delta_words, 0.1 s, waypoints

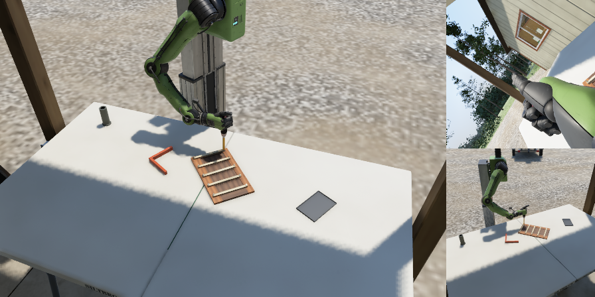R 54 993 1396, 95 -10 29, 28 -5 -96, 0, tips 66 95 80, 23 35 63, 5 32 59, -12 32 60. Base. Camera 1197, -1 65 76, 100 1 0

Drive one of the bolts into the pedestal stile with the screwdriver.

R left 2 down 2 near 1 tipaway 1 tipright 1t499501500i499504497m500505498r500503497 B500500500
